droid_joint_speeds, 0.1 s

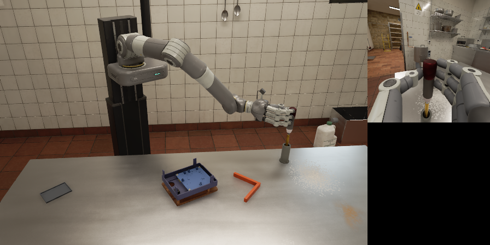R joints -4 80 42 89 3 -72 75, 752 472 260, 83 56 -2, 56 -83 1, 27, tips 0 -24 175, 30 27 178, 0 26 178, -30 24 177. Torso joints 886. Base. Camera 1544 -600 883, -75 47 -47, 53 84 -2

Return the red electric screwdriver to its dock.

[-0.12, 0.07, -0.18, -0.11, 0.01, -0.09, 0.20, 0.92, 0.000, 0.000, 0.000, 0.000, 0.000, 0.000, 0.000, 0.000, 0.000, 0.000, 0.000, 0.000, -0.054, 0.000, 0.000, 0.00]
